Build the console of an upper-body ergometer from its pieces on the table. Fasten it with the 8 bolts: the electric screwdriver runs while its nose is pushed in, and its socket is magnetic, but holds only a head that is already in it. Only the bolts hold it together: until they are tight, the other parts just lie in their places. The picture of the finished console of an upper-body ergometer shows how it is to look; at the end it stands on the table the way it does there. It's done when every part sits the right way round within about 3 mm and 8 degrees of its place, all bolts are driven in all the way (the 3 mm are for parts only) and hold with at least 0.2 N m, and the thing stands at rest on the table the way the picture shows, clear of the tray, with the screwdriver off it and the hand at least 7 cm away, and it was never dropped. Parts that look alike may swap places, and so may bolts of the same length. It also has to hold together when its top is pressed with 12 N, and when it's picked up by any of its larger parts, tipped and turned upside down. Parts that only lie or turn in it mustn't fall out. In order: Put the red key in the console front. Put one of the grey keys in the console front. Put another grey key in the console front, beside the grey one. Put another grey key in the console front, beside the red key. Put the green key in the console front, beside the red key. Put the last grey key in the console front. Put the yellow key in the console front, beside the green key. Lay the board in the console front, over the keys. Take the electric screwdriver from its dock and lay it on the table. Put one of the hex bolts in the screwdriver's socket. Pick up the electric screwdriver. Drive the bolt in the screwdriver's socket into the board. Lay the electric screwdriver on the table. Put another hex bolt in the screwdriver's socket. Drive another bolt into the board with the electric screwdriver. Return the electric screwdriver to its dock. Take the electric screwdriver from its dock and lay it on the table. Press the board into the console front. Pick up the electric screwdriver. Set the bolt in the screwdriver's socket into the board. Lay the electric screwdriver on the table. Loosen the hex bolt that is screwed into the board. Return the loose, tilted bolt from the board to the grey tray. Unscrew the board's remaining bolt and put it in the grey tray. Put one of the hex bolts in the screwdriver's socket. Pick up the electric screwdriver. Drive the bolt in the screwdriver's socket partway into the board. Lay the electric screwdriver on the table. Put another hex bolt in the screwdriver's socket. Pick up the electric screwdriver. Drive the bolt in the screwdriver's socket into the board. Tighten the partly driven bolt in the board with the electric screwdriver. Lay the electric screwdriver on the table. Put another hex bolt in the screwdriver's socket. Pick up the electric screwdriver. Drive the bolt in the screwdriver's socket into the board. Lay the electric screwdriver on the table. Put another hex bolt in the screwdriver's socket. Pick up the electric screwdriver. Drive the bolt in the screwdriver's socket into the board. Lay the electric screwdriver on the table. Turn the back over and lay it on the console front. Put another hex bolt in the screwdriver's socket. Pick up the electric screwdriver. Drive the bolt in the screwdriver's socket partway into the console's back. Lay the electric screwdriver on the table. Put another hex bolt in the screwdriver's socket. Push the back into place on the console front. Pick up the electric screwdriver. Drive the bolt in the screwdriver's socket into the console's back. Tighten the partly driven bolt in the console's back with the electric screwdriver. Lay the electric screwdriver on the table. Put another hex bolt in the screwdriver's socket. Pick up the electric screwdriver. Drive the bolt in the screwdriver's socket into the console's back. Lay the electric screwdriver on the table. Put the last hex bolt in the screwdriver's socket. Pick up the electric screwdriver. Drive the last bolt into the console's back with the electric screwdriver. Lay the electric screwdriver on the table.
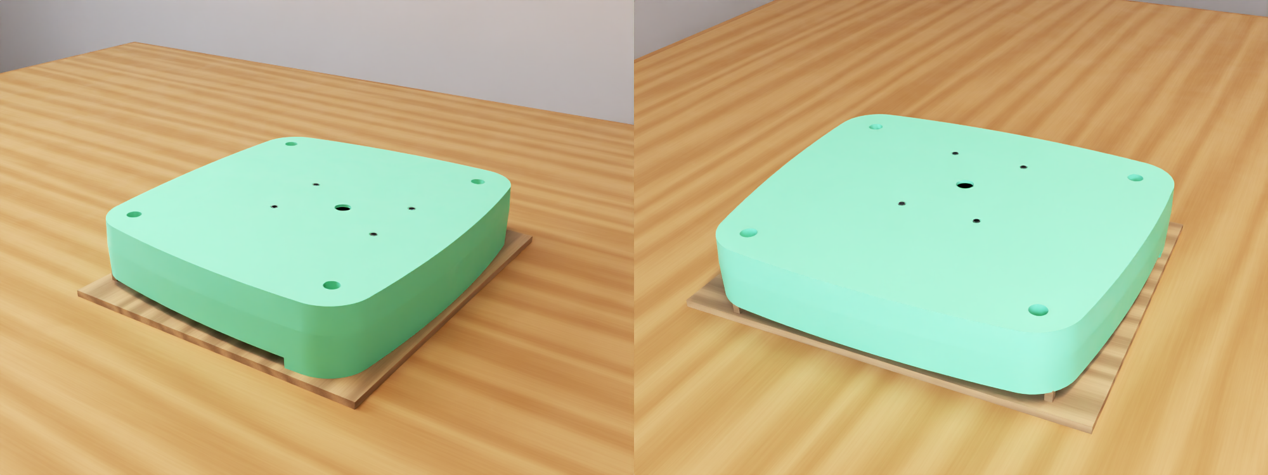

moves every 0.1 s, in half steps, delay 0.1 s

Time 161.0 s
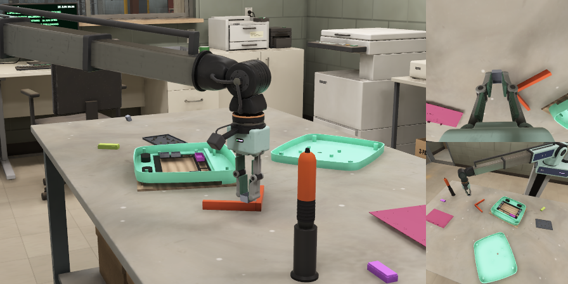C513 R515599549498600502426498567019e494538561

R468500622506518500500
R468500622506518500500
R467498625504518500500
R466500627504518500500
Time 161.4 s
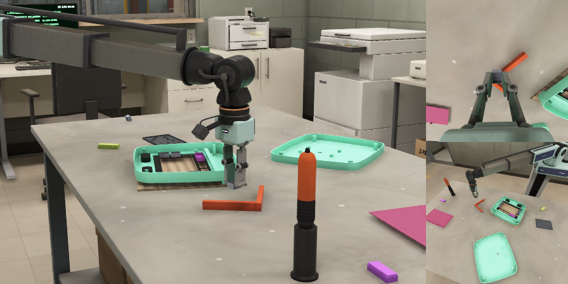C513 R509599570499600505433496574019e487537579

R467502631504520500500
R467504629506520498500
R468504626506518498500
R465502625506518498500
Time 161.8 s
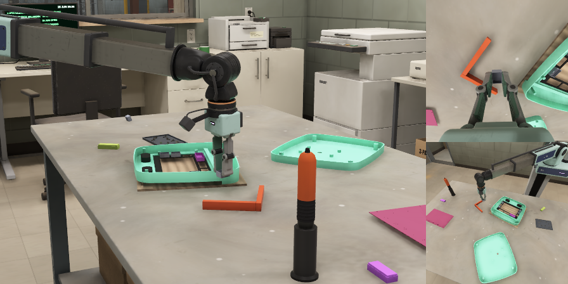C513 R503599590500600507441494581019e480537598

R465502625506518500500
R464502628506518500500
R466502627506518500500
R466498627506518500500
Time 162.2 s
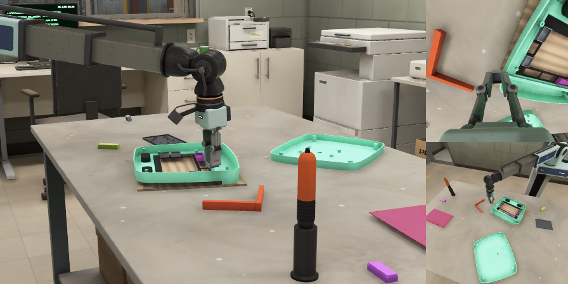C513 R497600612501599510451492586019e472538616

R468496626506518498500
R468496626504518499500
R470498626504518500500
R470498626506518500500
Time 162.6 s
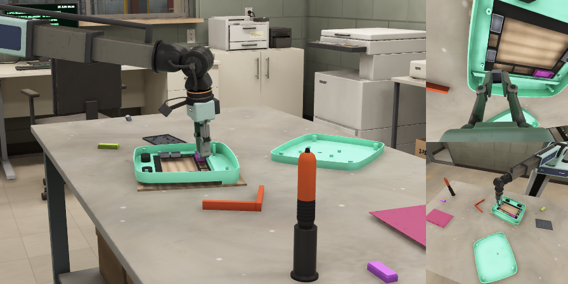C513 R490599637503599513462489592019e464537635

R470500626506518500500
R466500627506518498500
R464500628506518498500
R464498628506518498500
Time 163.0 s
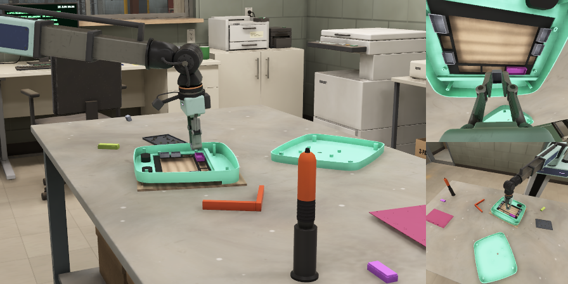C513 R484599659505599516472486595019e458537653

R467500620506518500500
R473512596504514500500
R481526566504510500500
R490536536
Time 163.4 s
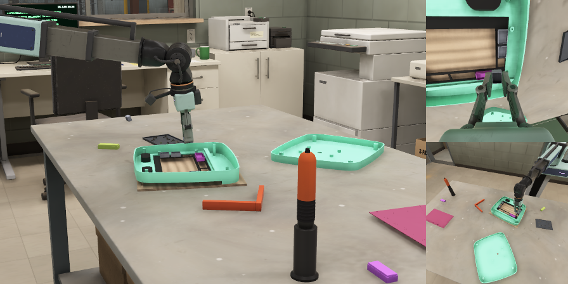C513 R479600678507598517481484597019e450538670

R496536517
R500526506
hold
hold
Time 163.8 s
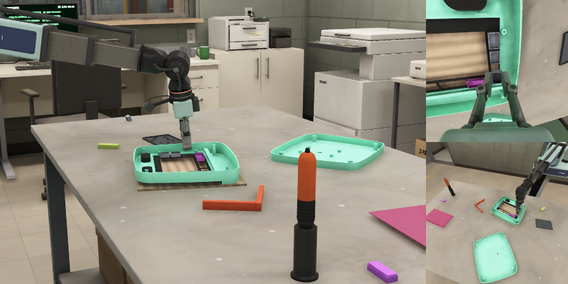C513 R478606682507598519483483597019e449543673

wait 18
R500506500
R502514499499500503500
R502520499
R503520501
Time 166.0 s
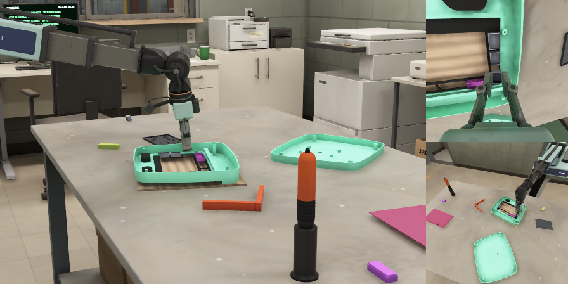C513 R478607682507598518483483597019e449544673

R501518502
R501514502
R500510500
R500508500
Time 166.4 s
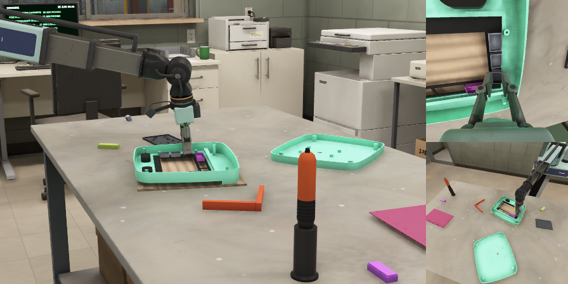C513 R478610682506598518483483597019e450546674

hold
R499502498
R497502499
R497502497
R496502495
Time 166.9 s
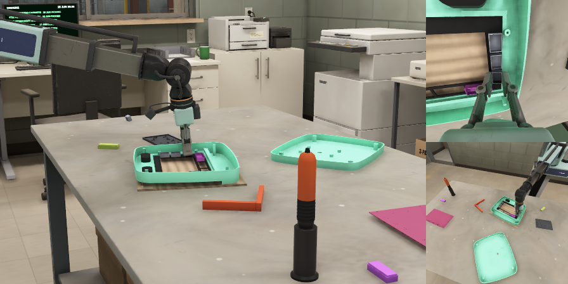C513 R478611682506598518483483597019e450547673

R496502495
R497504497495500504500
R500504500490500506500
R501504502482502509500
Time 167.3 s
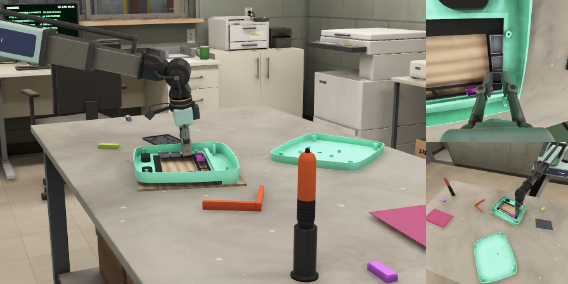C513 R478611681506598518483483597019e450547673

R501504504478502511500
R503506503478502511500
R504506505482500509500
R503504503488500507500
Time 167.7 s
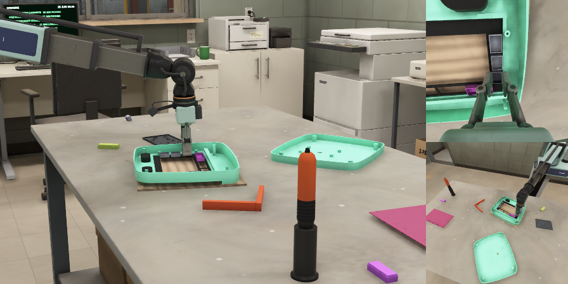C513 R478611681500600506484494599019e453547679

hold
hold
hold
hold
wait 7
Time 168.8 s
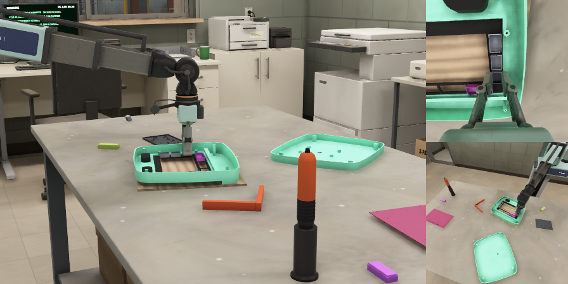C513 R478611682497600501484498599019e455547682

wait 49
R501504502500500500514
R501504502500500500509
hold
hold
R502498499
R502490499
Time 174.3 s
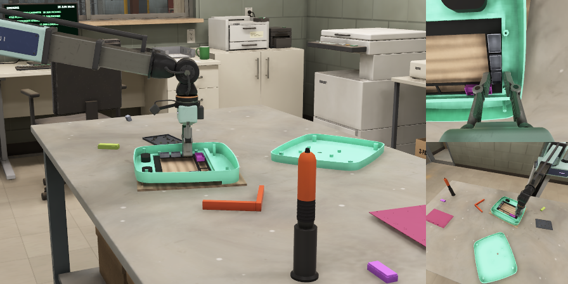C513 R478612682497600501484498599028e455547682

R500476500
R498456501
R498446501
R498450501
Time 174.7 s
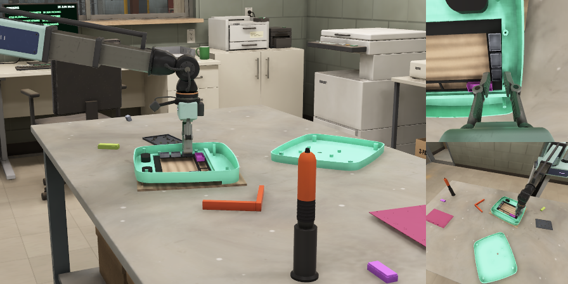C513 R478609682497600501484498599028e455544682

R498462501
R500478500
hold
R500498500
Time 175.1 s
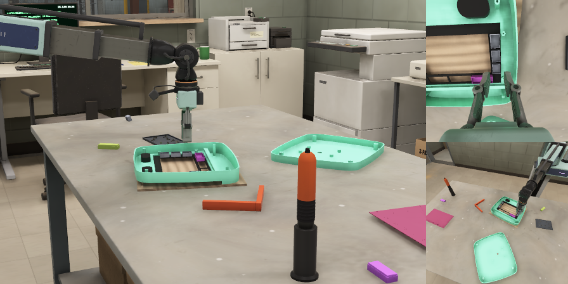C513 R478601682497600501484498599028e455538682

hold
hold
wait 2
B500508500
B500523500
